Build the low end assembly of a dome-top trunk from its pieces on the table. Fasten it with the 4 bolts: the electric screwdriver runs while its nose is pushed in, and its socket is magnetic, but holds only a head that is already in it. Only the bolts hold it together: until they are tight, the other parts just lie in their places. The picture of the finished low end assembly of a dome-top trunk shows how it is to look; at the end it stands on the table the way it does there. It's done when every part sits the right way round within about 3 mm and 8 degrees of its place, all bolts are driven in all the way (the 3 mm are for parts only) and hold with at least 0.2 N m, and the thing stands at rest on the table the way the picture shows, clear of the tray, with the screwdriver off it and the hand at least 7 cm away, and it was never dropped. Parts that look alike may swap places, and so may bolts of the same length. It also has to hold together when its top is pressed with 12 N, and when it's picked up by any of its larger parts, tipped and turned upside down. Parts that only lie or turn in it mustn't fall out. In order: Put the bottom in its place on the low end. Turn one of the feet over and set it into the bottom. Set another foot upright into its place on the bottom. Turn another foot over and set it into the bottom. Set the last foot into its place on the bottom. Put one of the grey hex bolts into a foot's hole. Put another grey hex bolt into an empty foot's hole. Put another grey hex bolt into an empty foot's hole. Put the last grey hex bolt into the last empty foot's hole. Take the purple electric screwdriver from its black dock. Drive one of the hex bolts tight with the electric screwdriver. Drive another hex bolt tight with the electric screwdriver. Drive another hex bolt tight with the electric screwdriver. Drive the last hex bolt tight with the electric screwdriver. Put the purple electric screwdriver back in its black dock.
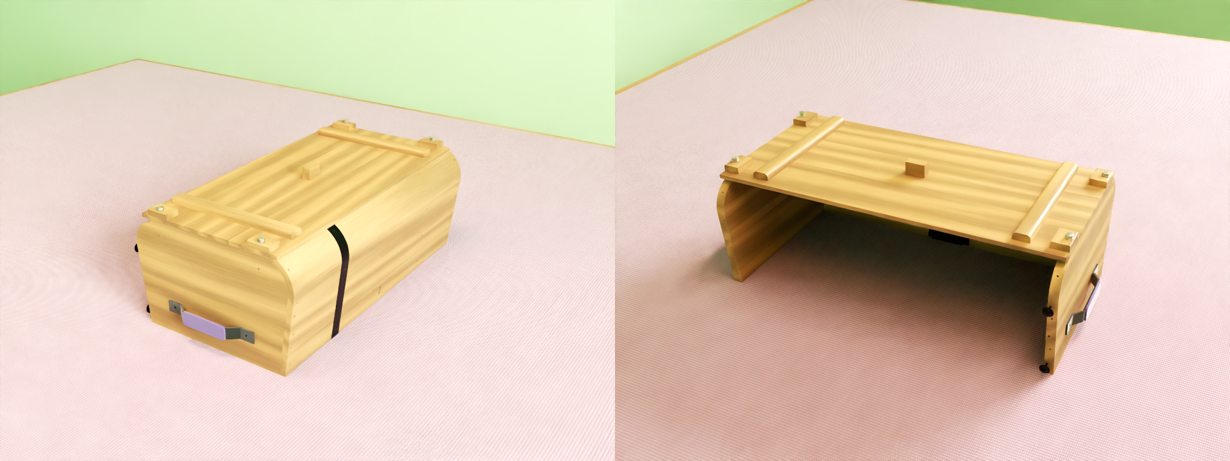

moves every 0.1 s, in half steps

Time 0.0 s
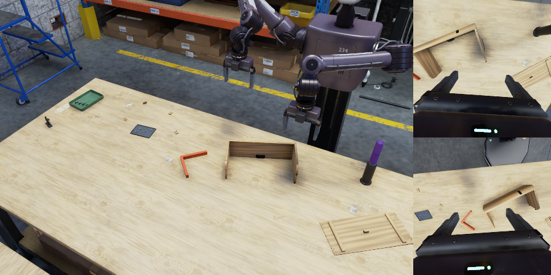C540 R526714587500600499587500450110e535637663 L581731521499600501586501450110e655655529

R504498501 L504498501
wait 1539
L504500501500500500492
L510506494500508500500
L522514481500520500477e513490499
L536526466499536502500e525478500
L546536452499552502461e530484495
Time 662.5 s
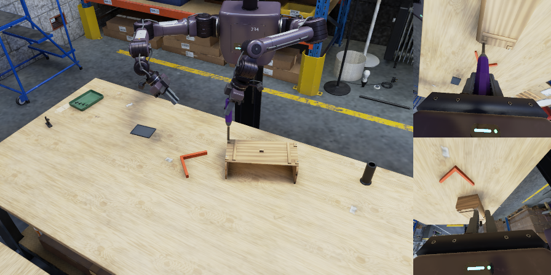C540 R457736588564575483525500597014e415686675 L511729559463593500500499400028e602659598

L501508502
hold
hold
L501508502
hold
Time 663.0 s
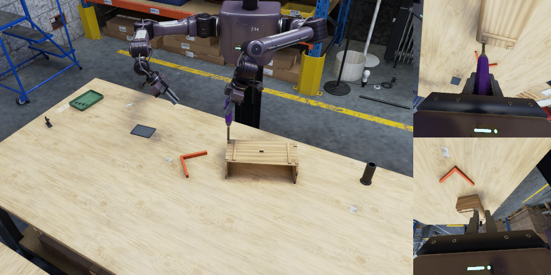C540 R457736588564575483525500597014e415686675 L511729559463593500500499400028e602660598

L501508502
hold
L501510502
hold
hold
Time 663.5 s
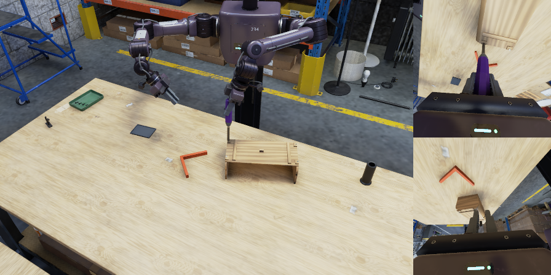C540 R457736588564575483525500597014e415686675 L511729559463593500500499400028e602660598

L502508501
hold
hold
hold
hold
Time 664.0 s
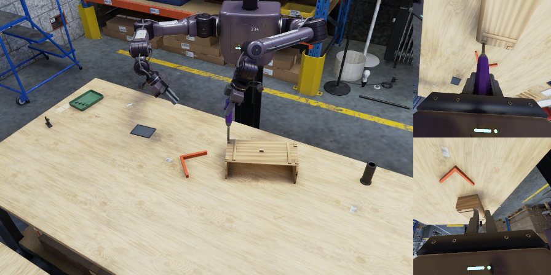C540 R457736588564575483525500597014e415686675 L511729558463593500500500400028e602660598

hold
hold
L502508501
hold
L501510502
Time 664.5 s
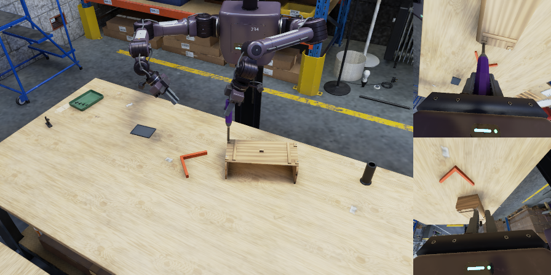C540 R457736588564575483525500597014e415686675 L511729558463593500500500400028e602660598

hold
hold
hold
hold
L502508501
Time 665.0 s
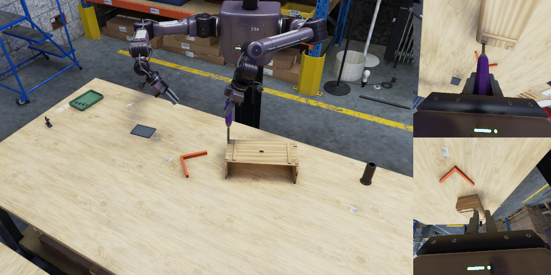C540 R457736588564575483525500597014e415686675 L511730558463593500500500400028e602660598

hold
L501510502
hold
hold
hold
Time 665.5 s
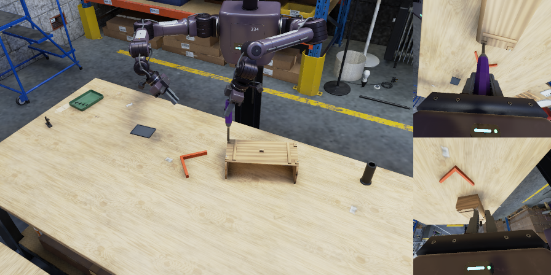C540 R457736588564575483525500597014e415686675 L511730558463593500501500400028e602660598

hold
hold
hold
hold
hold
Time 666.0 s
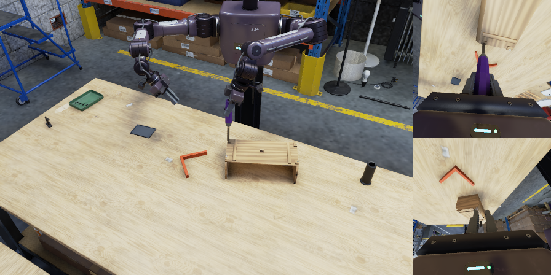C540 R457736588564575483525500597014e415686675 L511730559463593500500500400028e602660598

hold
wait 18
L501506502
L502498501
L504494501
hold
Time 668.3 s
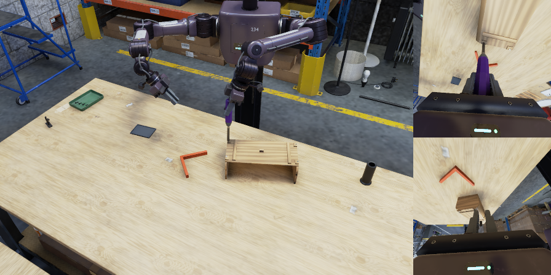C540 R457736588564575483525500597014e415686675 L511729558463593500500500400028e603660598

hold
L501500502
hold
hold
hold
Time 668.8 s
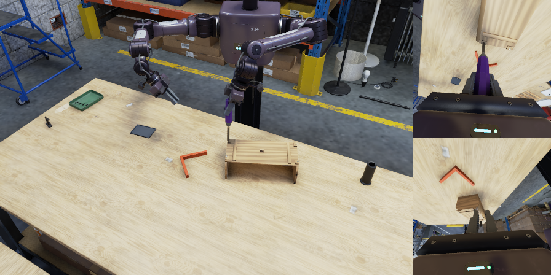C540 R457736588564575483525500597014e415686675 L511729558463593500500500400028e603660598

hold
hold
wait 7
L502506501
L502514501
L502514501
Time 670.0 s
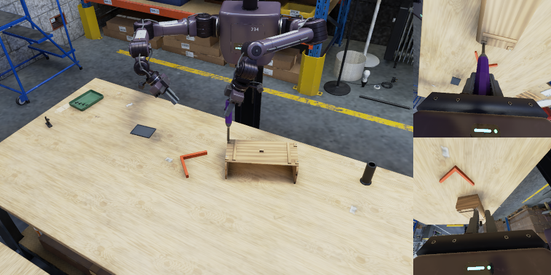C540 R457736589564575483525500597014e415686675 L511730558463593500500500400028e603660598

hold
hold
L502508501500502500500
hold
hold
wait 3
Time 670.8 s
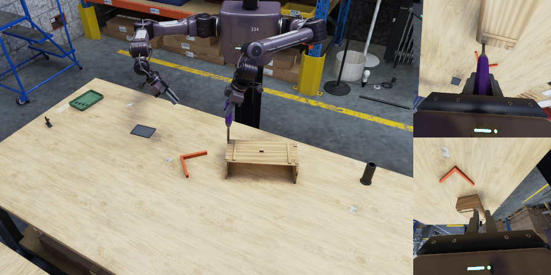C540 R457736588564575483525500597014e415686675 L511730558463593500499500400028e602660598

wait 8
L504508501
L506502500501500502500
L510494494504500507500
L522496485511500515500
L533500476517500523500
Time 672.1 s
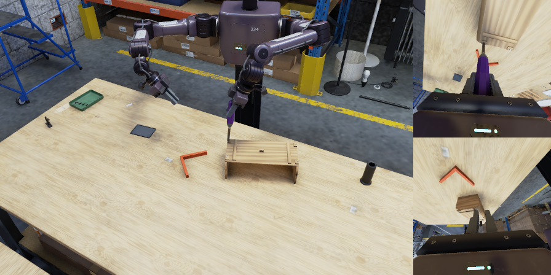C540 R457736588564575483525500597014e415686675 L513729556458591505499505400028e606662597

L536504472520500526500
L534508474520500526500
L533512476518500525500
L533514476519500523500
L531512477517500521500
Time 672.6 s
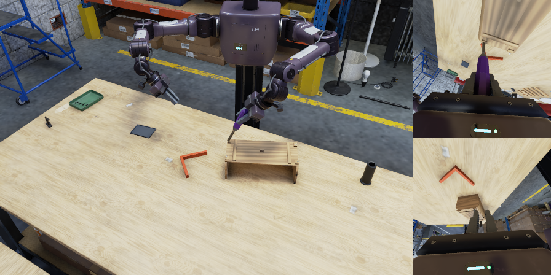C540 R457736588563575483525500597014e415686675 L524732547435573524495527404028e616673596

L525510482512500518500
L517498490506500510500
L507488498
L501484504
L501492504
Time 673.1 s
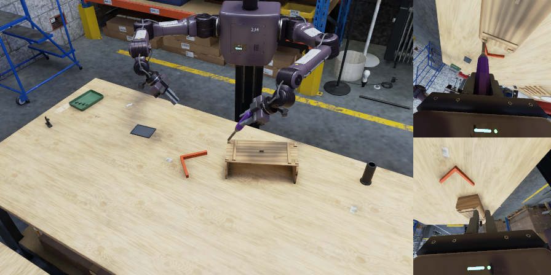C540 R457736588564575483525500597014e415686675 L526731545431568526493530405028e617676595

hold
hold
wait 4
L503496503
hold
hold
